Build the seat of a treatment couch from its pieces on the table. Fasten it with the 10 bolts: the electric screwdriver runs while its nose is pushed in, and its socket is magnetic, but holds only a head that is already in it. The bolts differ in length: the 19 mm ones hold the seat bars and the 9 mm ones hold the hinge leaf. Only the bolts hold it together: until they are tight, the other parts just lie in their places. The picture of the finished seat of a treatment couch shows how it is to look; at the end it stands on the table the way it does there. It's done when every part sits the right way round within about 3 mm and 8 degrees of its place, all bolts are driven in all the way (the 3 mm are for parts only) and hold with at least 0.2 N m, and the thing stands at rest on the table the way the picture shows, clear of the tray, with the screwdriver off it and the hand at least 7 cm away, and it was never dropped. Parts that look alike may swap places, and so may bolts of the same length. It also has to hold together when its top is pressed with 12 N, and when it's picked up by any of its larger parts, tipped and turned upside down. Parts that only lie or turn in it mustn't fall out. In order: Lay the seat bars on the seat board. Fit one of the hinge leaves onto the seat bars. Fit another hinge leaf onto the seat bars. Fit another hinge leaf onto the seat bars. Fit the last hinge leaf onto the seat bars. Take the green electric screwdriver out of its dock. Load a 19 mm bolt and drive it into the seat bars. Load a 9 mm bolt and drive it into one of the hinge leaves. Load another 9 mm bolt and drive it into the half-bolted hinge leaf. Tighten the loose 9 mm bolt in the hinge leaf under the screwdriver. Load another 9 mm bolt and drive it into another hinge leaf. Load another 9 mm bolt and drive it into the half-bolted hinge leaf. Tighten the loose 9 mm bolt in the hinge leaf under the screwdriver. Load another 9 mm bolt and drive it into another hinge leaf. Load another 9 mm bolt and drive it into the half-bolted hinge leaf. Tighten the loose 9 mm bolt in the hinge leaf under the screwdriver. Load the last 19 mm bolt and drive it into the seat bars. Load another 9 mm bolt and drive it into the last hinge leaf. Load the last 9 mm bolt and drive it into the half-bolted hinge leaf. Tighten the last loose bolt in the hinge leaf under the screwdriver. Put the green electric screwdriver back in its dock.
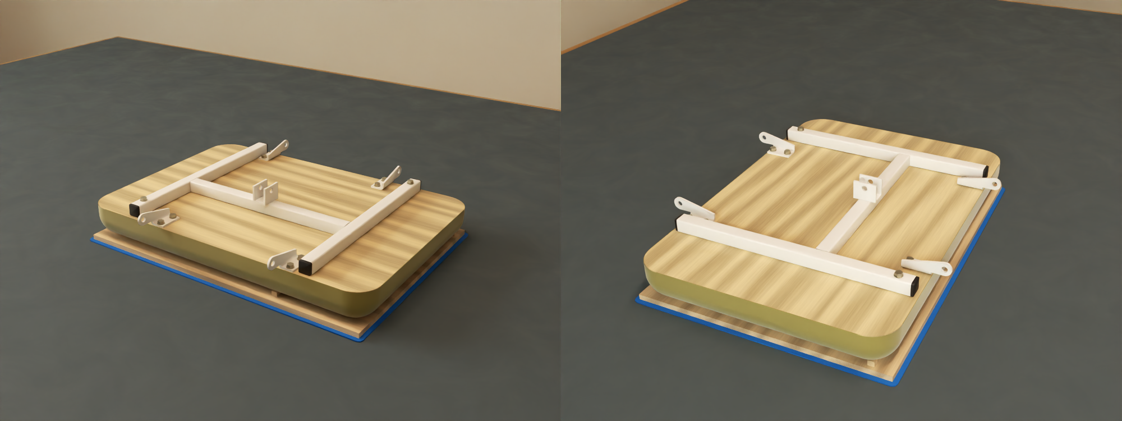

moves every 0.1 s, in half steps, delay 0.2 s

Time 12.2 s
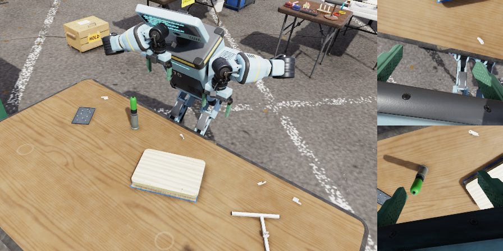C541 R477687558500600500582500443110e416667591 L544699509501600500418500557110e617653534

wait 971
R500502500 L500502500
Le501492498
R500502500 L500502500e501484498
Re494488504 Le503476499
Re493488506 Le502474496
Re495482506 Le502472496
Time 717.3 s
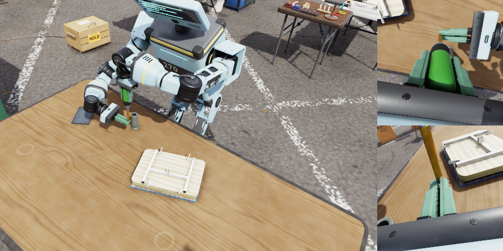C541 R442740527592524468467500406003e397727621 L442703527500600500417500556033e512664499

R500498500 L501506503
L500506500
R500498500499500497500 L501506498
R500498500498500495500 L500506500
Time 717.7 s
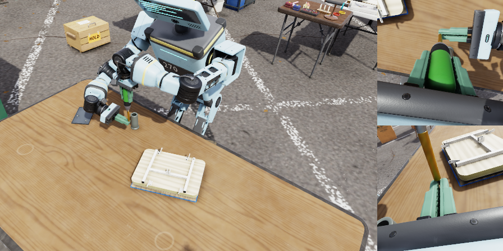C541 R442740527592524468467500406003e397727622 L442705527500600500417500556033e512665499

R500496500495500491500
R501496498496500489500 L500504500
R501498498496500489500
R503496499495500491500 L500506500
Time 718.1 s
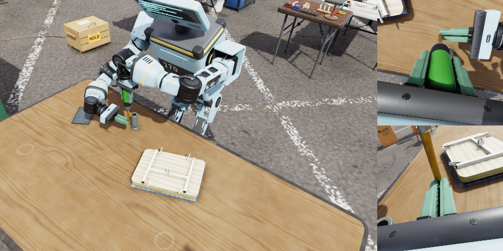C541 R442740527593519467467500406003e398728622 L442705527501600500417501556033e512665499

R503496499497500492500 L502508501
L500508500
L500510500
hold
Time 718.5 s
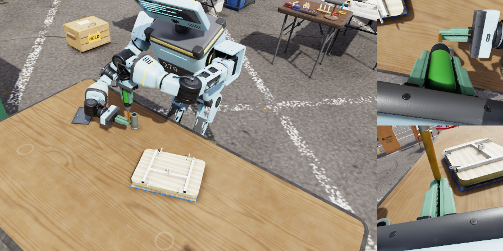C541 R442740527593514467467500406003e400729621 L442706527501600500417501556033e512665499

hold
L502506501
hold
L502504501
L502500501
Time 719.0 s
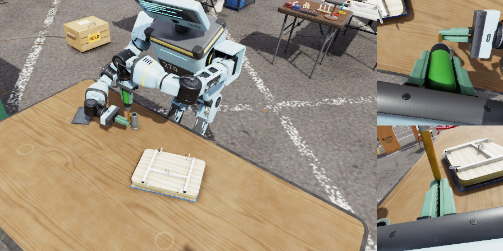C541 R443740527593514467467500406003e400729621 L442706527500600500417500556033e512666499

L502498501
L502498501
hold
hold
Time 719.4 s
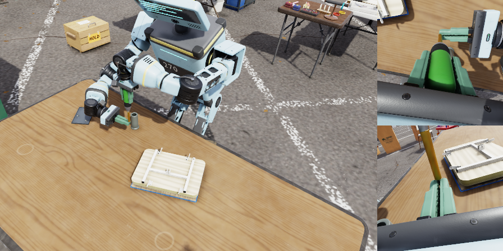C541 R443740527593514467467500406003e400729621 L442705527500600500417500556033e512665498

L502502501
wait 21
L501500503
L501498503
L499494502e499490502
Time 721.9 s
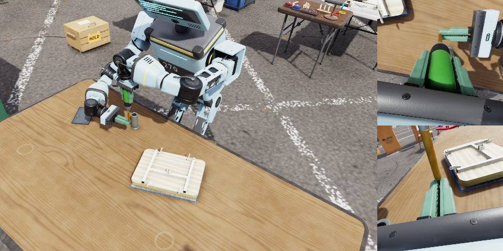C541 R443740527593514467467500406003e400729621 L442705527500600500417500556033e513665498

L499490497
L498486495
L498484490
L498484490
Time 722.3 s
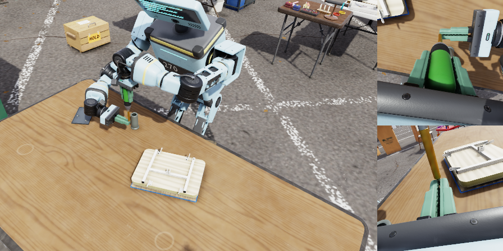C541 R442740526593513467467500406003e400729621 L442703526501600500418500557033e512663499

L497490492
hold
hold
hold
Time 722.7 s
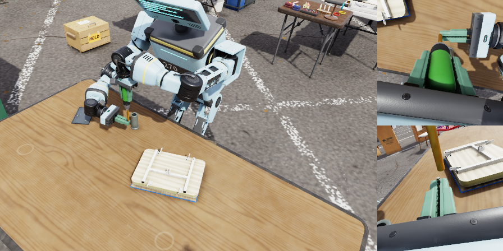C541 R443740527594513467467500406003e400729621 L442701525500600500417500556033e512662499

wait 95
R500502500499500497500
R500502500497500492500
R502500501496500489500
R502500501495500487500
R503498499494500484500
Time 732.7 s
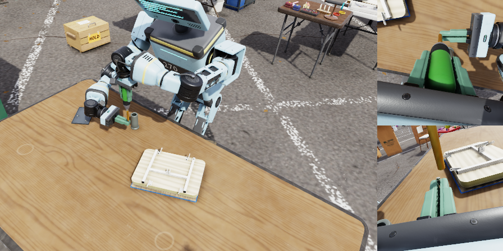C541 R442740527594510467467500406003e401730621 L442701525500600500417500556033e512662499

R501498498495500482500
R501498498496500485500
R501502498496500489500
R500502500499500493500
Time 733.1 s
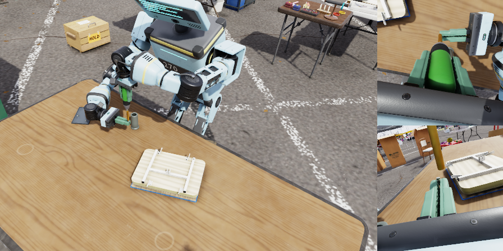C541 R443740526594498467467500406003e404733620 L442701525500600500417500556033e512662499

hold
R500498500498500499500
hold
R500500500500500500500 L501498498
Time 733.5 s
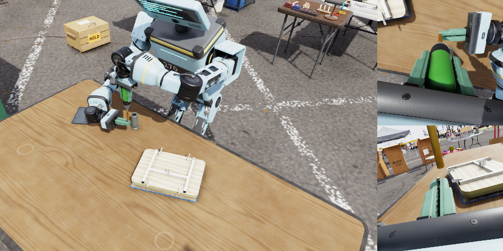C541 R443740526594492467467501406003e406734619 L442701525500600500417500556033e512662499

hold
L500498500
hold
hold
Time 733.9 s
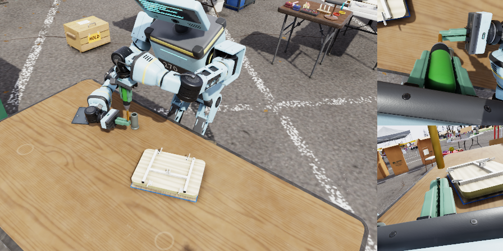C541 R443740526594492467467500406003e406734619 L442701525500600500417500556033e513662499

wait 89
L500504504
L500508509
L500510511
L500510509
L502508505
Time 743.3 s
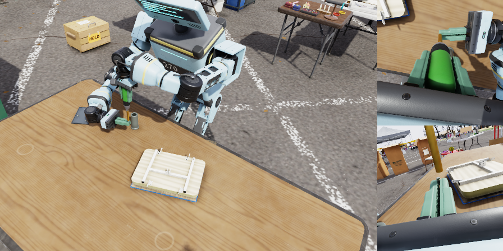C541 R443740526594492467467500406003e406734619 L442703526500600500417500556033e512663499

L502506501
L500504500
L498504499
R500498500500500500500 L499504502
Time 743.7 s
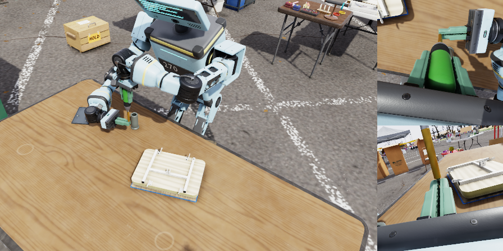C541 R443740526594492467467500406003e406734619 L442705527500600500417500556033e512664499

R501496498501500503500 L500506500
R501496498500500504500 L502504501
R500496500500500504500
R500496500502500505500
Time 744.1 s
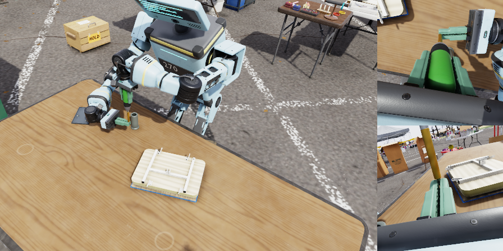C541 R443740526594495467467500406003e406734620 L442705527501600500417501556033e512665499

R500496500502500505500 L500504500
R500498500501500503500 L498508499
L497510501
R502496501500500500500 L499510502
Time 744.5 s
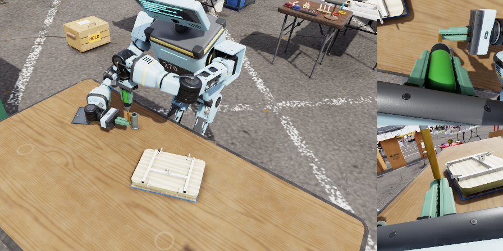C541 R443740526594499467467500406003e404733620 L442705527501600500417500556033e512665499

L500510500
hold
L500508500
hold
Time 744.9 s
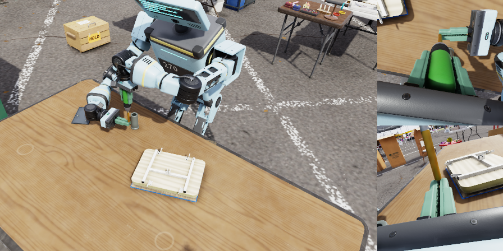C541 R443740526594500466466501406003e404733620 L442706527501600500417501556033e512665499

L502506501
R500496500 L502502501
L503498499
L503496499
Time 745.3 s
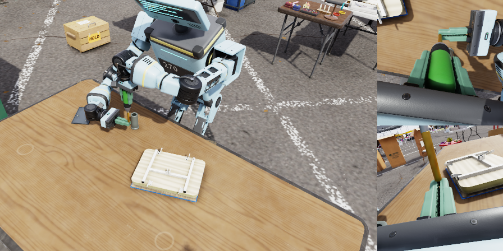C541 R443740526594500466466500406003e404733620 L442706527500600500417500556033e512665499

L503498499
hold
hold
hold
L501500498
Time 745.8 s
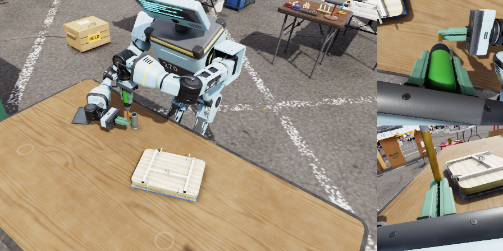C541 R443740526594500467467500406003e404733620 L442705527500600500417500556033e513665499

hold
hold
L502500501
hold
hold
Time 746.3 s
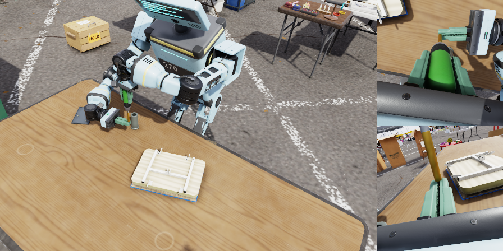C541 R443740526594499467467500406003e404733620 L442705526500600501417499556033e513665498

hold
hold
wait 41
R499500502500500500506
hold
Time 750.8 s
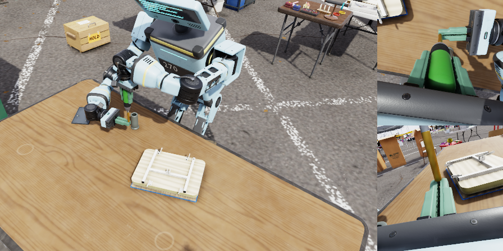C541 R443740526594499467467500406003e404733620 L442705527500600501417499556033e513665498

hold
R496498500 L500496500
R488498501 L500490500
R479500508497500503500 L503482497
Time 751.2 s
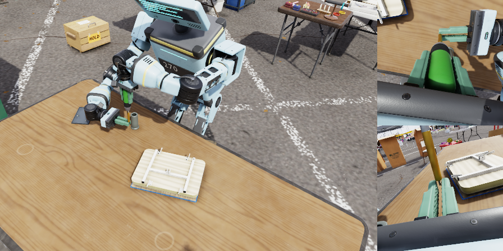C541 R442740526594500467467500406007e404733620 L442705526500600500417500556033e512665499

R470502513491500509500e480492511 L504476491
R461508518480498520500 L510480474e516486489
R455514522471496531500 L518488455
R455516522462494542500 L528498438
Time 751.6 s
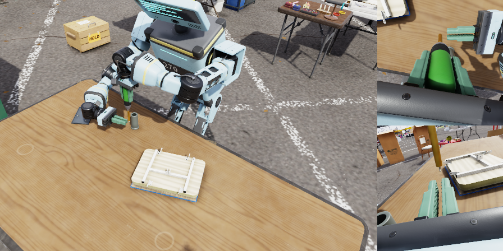C541 R436741529594504467468490406007e400731622 L443702524501600500417500556033e514663498

R460516521454490549500 L536514424
R462520522450484552500 L538522414
R460520521450480554500 L537524412
R457520522451476555500e476474515 L536522411e548510480
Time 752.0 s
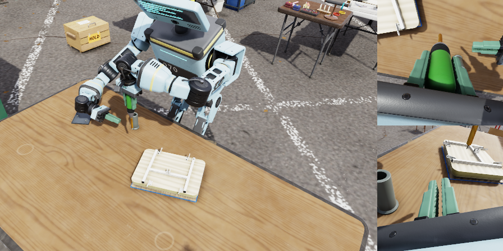C541 R427745534591526469485451414007e396727626 L450704508500600501417500557033e524665492

R454520523452472553500 L537518413
R454518523455468552500 L537516413
R458518525457464551500 L539520412
R456514524459460552500 L539520412
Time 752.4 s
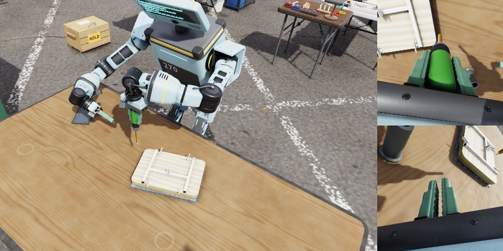C541 R418748538583548472521426436007e392723628 L458708491500600501417500556033e532667489

R456512524460458550500 L537522413e529504493
R455510526464454547500 L535522413
R455510526468450547500 L531520415
R455510528472446547500 L534524419
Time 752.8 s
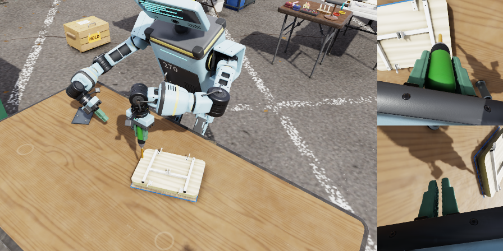C541 R408751543568569477564428473007e388719631 L466713471500600501417500557033e540670486

R453506527474444548500 L534522423
R455506528478442545500 L528522438
R455506528481440542500 L520522454498500499500
R451510526484438541500 L511516474
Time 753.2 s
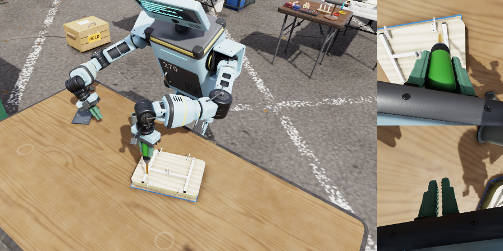C541 R398753549548586484587455519007e385713634 L474719454500600501417500556033e543672486

R449512525488436541500 L502510490
R450518524494434539500 L499504497
R450528524499434537500
R455536522501438533500
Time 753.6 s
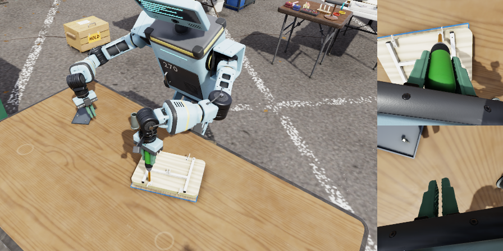C541 R386756556522597493573488568007e382708636 L476723449501600500418500557033e543673486

R465540519503446528500
R476538515502460521500
R484532511502476514500
R493524506501488507500
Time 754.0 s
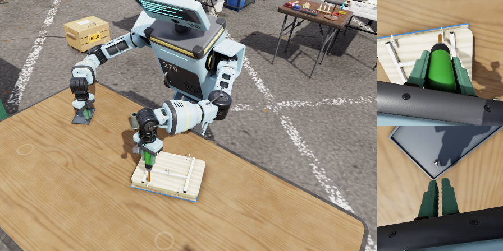C541 R379764559504600499544499590007e381707637 L476723449501600500417500556033e543673486

R499516502
R500510500
R500504500
hold
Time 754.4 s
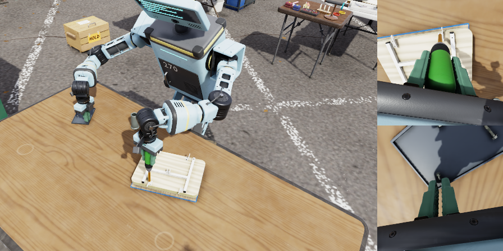C541 R377768560500600500536500593007e381708637 L476723449501600500417500556033e543673486

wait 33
R497500501
R493500501500500500503
R489500504
R487502505500502500500
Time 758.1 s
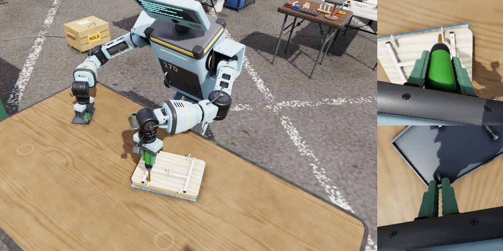C541 R376769561500600500536500593008e382708637 L476723449501600500417500556033e543673486

R489504506
R492508503
R497508501
R502508501
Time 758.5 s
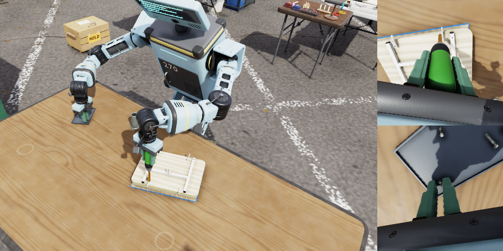C541 R374769561500600500537500593010e381708638 L476723449501600500417500556033e543673486

hold
R500502500
R500500500500500500497
hold
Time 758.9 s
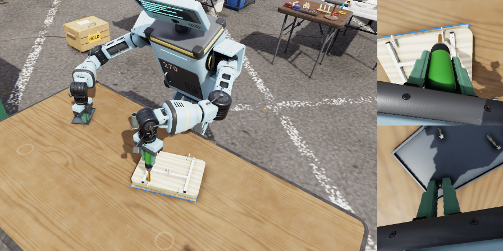C541 R374771562500600500537500593010e382709638 L476723449501600500417500556033e543673486

hold
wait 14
R497498501
R495496502
R492498503
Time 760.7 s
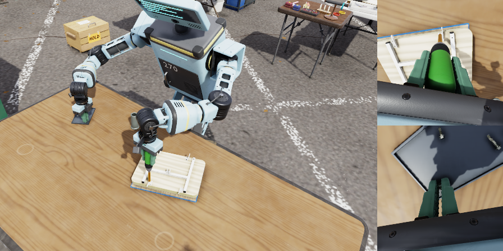C541 R374771562500600500537500593006e382709638 L476723449501600500417500556033e543673486

R488500503e493492501
R487500505 Le503494499
R492500503
R496500500
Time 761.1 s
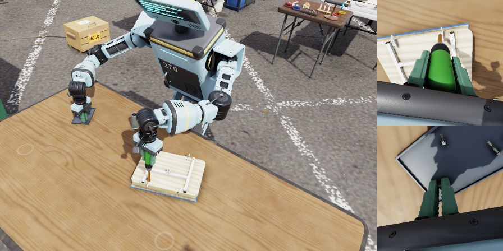C541 R372771562500600500537500593006e381707639 L476723449501600500417500556033e543673486

hold
hold
hold
R502500501500500500503
hold
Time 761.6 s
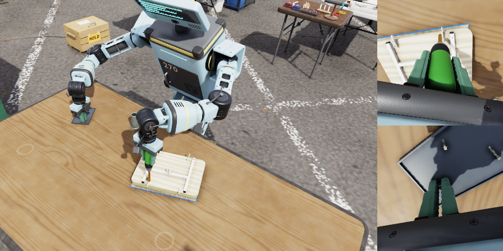C541 R371771562500600500537500593006e381707638 L476723449501600500417500556033e543673486

hold
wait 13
R500498500
R500494500
R503490499
